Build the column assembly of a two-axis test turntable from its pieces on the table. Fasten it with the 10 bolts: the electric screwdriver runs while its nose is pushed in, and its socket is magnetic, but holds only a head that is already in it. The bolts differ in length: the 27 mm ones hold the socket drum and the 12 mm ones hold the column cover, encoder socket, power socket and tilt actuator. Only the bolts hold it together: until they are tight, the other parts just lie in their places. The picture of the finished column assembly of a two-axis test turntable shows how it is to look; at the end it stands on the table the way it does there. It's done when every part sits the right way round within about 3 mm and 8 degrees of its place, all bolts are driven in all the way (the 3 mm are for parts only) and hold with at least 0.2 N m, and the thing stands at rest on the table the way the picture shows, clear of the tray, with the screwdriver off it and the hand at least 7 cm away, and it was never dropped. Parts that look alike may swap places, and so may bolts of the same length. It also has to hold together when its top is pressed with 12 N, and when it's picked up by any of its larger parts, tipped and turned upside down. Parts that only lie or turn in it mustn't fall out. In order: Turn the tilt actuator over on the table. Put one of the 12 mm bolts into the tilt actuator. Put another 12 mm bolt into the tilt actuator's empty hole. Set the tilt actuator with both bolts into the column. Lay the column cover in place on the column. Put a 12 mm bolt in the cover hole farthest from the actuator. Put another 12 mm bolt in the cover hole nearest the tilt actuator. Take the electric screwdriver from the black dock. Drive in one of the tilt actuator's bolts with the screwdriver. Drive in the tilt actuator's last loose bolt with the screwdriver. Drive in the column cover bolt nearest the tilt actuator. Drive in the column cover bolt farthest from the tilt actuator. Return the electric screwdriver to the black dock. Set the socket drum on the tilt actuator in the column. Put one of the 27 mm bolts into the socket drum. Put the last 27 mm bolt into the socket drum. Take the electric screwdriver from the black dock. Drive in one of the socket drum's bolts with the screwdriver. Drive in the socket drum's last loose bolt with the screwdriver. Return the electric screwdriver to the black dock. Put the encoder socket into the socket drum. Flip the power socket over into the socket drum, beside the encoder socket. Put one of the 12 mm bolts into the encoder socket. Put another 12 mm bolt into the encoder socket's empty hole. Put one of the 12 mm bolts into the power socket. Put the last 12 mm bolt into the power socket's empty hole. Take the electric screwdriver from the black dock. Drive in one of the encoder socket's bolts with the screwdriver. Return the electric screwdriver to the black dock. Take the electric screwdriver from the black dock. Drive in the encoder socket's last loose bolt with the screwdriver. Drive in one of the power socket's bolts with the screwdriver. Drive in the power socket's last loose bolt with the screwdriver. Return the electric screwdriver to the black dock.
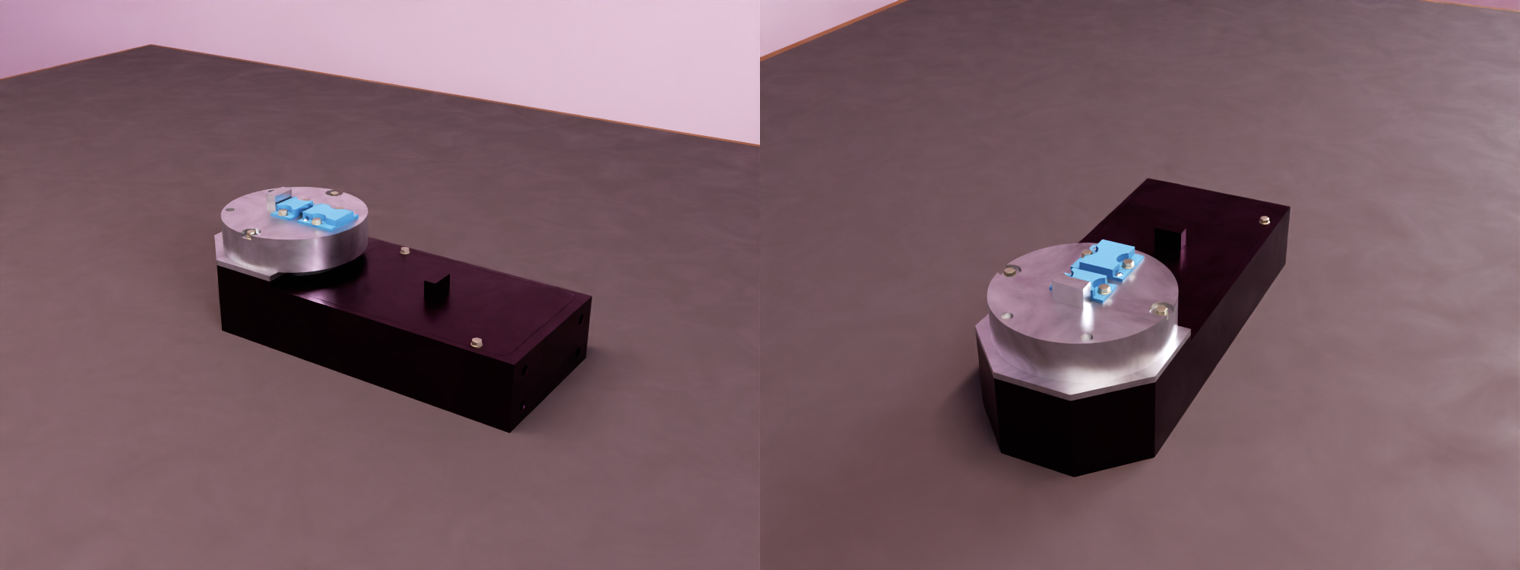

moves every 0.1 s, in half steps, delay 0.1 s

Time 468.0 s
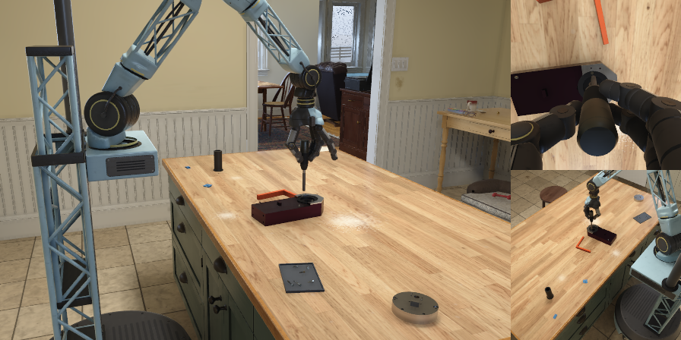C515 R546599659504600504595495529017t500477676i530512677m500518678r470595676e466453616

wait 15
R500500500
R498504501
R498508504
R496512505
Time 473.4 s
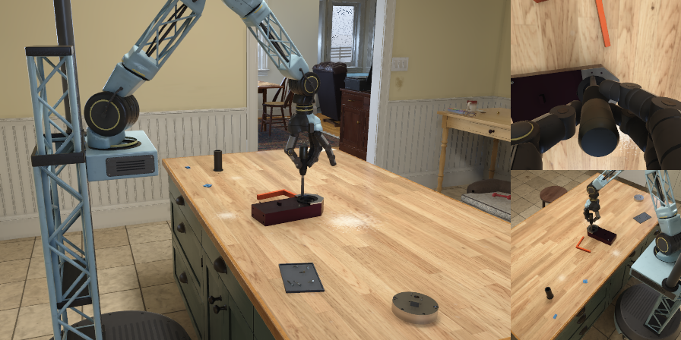C515 R545604660504600505595495530017t500477675i530512677m500518678r470595676e469455617

hold
hold
R500508500
hold
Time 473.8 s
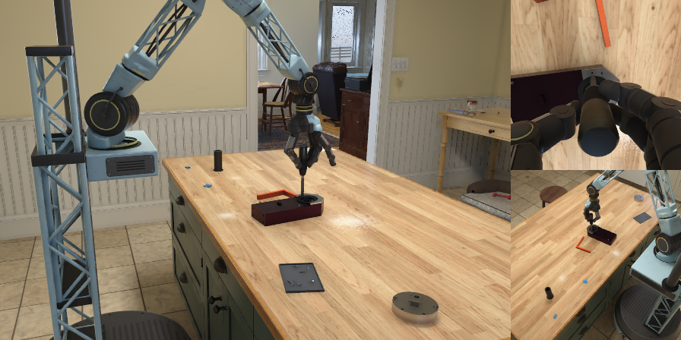C515 R545605660504600505595495530017t500477675i530512677m500518678r470595676e469455617

hold
hold
hold
R499508498
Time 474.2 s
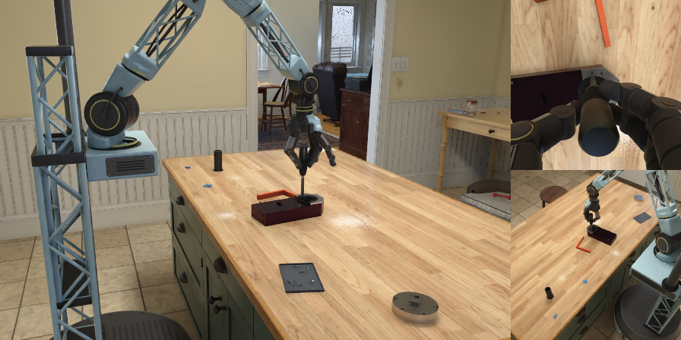C515 R545605660504600505595495530017t500477675i530512677m500518678r470595676e469455617

hold
hold
hold
hold
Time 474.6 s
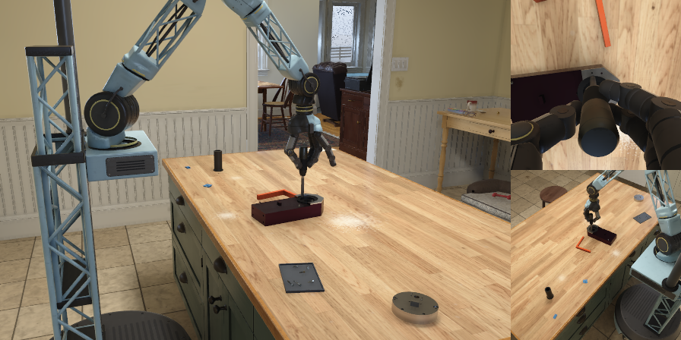C515 R545605660504600505595495530017t500477675i530512677m500518678r470595676e469455617

hold
R499508498
hold
Rt500519493
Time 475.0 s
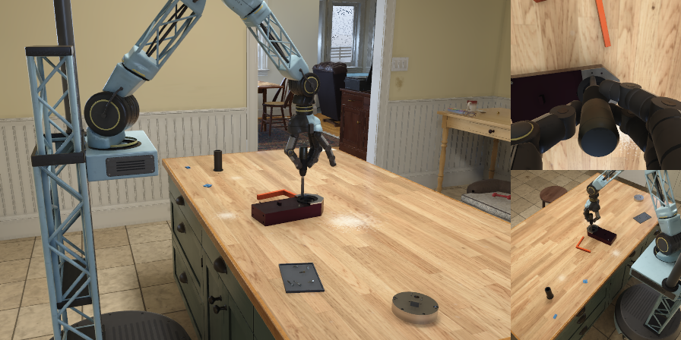C515 R545605660504600505595495530017t500477675i530512677m500518678r470595676e469455617

hold
R498508501
hold
hold
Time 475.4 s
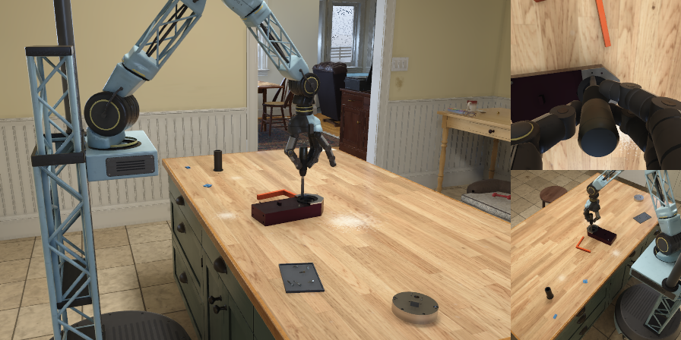C515 R545605660504600505595495530017t500477675i530512677m500518678r470595676e469456617

hold
R499508498
hold
hold
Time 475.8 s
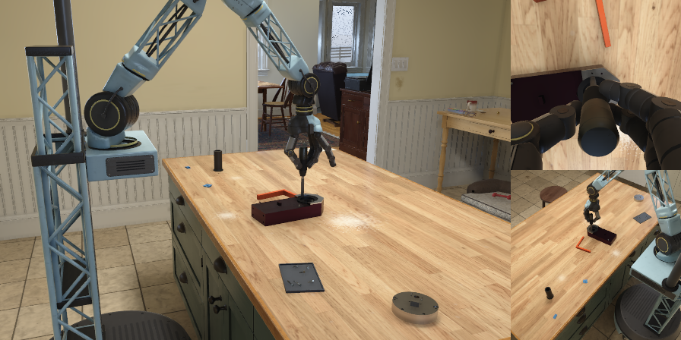C515 R545605660504600505595495530017t500477675i530512677m500518678r470595676e469456617

hold
hold
hold
hold
